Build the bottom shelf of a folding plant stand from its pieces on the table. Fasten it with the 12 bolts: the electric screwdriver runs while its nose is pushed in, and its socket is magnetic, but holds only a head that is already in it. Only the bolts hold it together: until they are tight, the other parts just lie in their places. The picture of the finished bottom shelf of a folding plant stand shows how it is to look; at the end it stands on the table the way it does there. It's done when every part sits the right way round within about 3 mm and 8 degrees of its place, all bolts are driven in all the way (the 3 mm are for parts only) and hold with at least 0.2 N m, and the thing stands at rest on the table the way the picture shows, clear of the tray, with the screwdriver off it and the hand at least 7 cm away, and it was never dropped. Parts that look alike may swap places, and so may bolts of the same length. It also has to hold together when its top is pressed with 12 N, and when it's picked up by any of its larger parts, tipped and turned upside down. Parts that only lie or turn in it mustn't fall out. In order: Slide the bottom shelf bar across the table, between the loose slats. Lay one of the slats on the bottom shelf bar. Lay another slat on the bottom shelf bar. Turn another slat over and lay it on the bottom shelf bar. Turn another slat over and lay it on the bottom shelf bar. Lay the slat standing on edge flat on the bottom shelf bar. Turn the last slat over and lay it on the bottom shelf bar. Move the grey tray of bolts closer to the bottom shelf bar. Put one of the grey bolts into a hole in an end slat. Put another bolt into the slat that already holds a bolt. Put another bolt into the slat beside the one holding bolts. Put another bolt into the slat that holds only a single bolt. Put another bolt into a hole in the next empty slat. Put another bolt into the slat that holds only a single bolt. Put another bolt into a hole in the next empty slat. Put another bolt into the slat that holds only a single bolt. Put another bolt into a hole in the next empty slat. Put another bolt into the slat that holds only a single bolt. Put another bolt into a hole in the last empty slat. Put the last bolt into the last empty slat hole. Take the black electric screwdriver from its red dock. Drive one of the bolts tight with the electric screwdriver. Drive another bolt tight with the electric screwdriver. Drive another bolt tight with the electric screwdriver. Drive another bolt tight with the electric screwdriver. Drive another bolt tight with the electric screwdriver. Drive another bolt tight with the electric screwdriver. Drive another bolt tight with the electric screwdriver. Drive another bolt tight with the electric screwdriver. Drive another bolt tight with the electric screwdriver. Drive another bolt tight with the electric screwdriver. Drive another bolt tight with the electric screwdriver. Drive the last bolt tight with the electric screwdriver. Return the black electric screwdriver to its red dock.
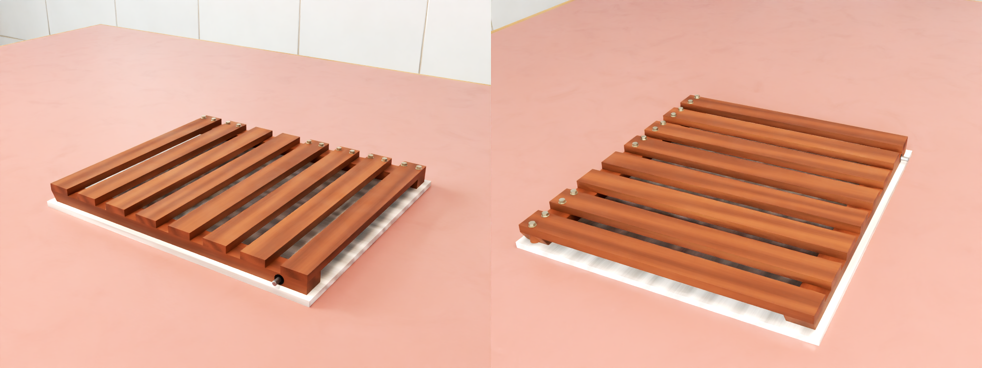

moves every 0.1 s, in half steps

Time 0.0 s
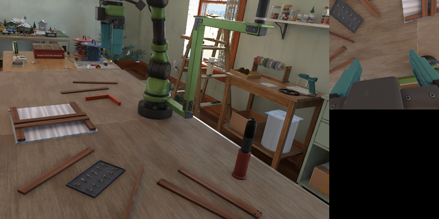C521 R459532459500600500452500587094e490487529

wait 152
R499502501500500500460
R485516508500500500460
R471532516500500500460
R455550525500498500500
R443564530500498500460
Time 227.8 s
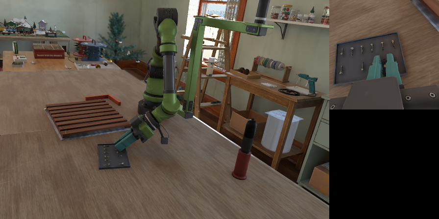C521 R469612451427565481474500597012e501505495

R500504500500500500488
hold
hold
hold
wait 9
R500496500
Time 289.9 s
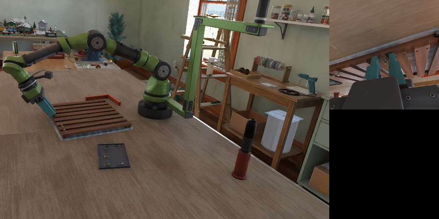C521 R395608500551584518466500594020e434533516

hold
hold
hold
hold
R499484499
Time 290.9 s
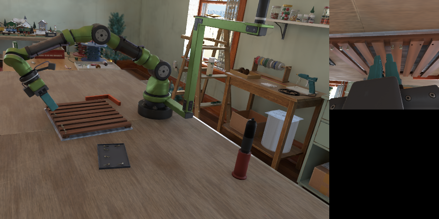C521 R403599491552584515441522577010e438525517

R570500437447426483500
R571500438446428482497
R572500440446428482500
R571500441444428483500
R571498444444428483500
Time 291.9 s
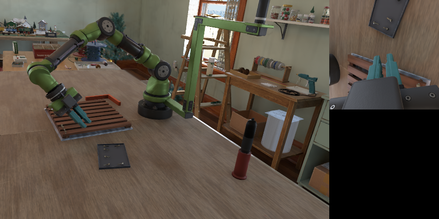C521 R442599461565575509453550427012e441522516

R567502455440434479500
R566504456440434479500
R559514460444442480500
R548528464453452481500
R532538476469468487500
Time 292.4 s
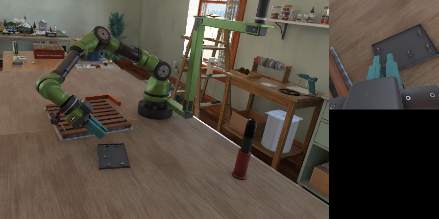C521 R459602450574567512510506401012e438532511

R515540489487486495500
R503528497496498498500
R500512500
hold
hold
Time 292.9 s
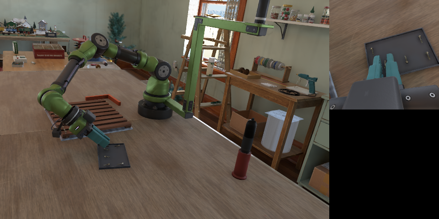C521 R461608449575565512517499401012e437537509

hold
hold
hold
hold
hold
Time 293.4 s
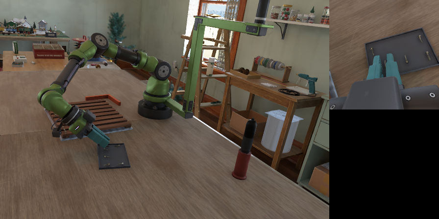C521 R461608449575565512516500401012e437536509

hold
R500502500
R499508501
R499514501
R499516501
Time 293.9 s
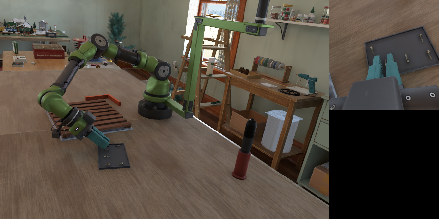C521 R461609449575565512516500401012e436537509

R500514500
R499512499
R500510500500502500500
R500506500
R500504500500500500488
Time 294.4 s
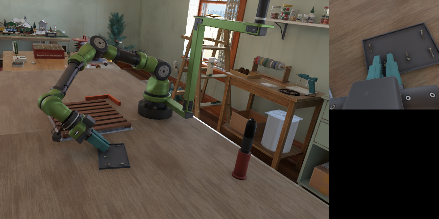C521 R460612449575565511515500401012e436539509

hold
hold
hold
hold
hold
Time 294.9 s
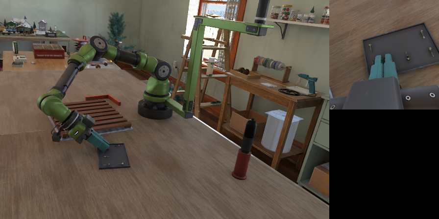C521 R460612449575565512516500401006e436539509

hold
hold
hold
hold
hold
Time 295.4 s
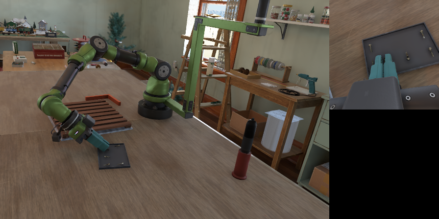C521 R460612449575565512516500401006e436539509

hold
R500502500
R497484503501502501500
R493462507504506504500
R472454523521522511500
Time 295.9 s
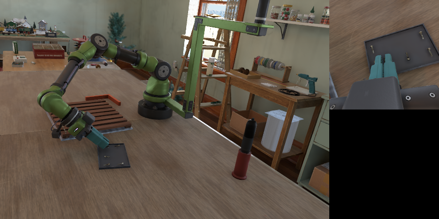C521 R460608450574566511514501401006e436536510

R447462540539540519500
R434474552550554522500
R429484556554560524500
R425490557555562525500
R425492557554562524500
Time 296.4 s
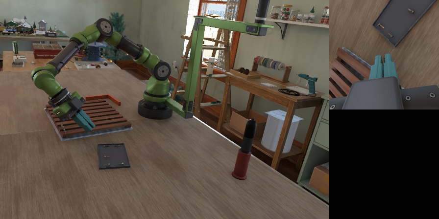C521 R444602461565576509468537413006e440522518

R425492557553564522500
R428492557553566522500
R428492557553566522500
R427494556551566521500
R425494557551566521500
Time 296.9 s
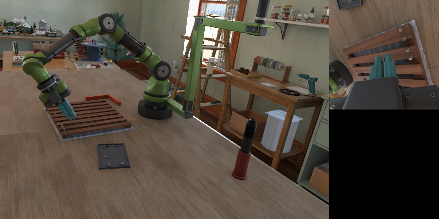C521 R422600478552584513418554481006e442517519

R426494559551566521500
R429494559551566521500
R429496559550568519500
R428496560549568521500
R429498559549564521500
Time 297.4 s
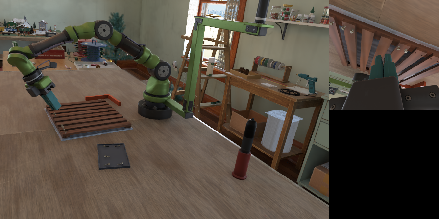C521 R401598494546586522422527556006e439523517

R438508551543556518500
R450520543536548516500
R468530527522530510500
R487534509508512503500
R499522501
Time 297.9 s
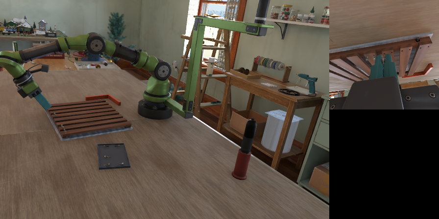C521 R390604503546584529447500584006e433536516

R500508500
hold
R500500500
hold
hold
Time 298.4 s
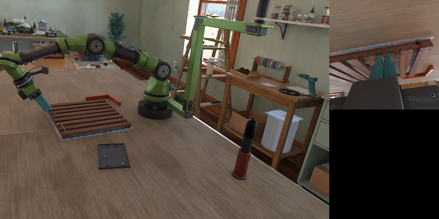C521 R390605503545584528446500584006e433536516

hold
hold
hold
hold
hold
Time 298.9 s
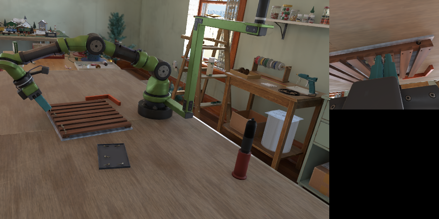C521 R390605503546584528446501584006e433536516

R501502501
R510504505
R514506506
R511504506
R507504505
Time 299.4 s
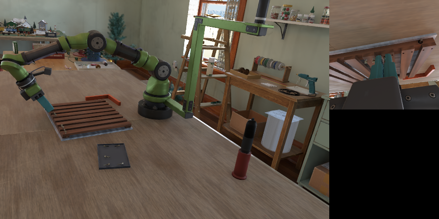C521 R392606504545584528446500584006e434533516

R504506502
R500506500
R500506500
R500506500
R500506500
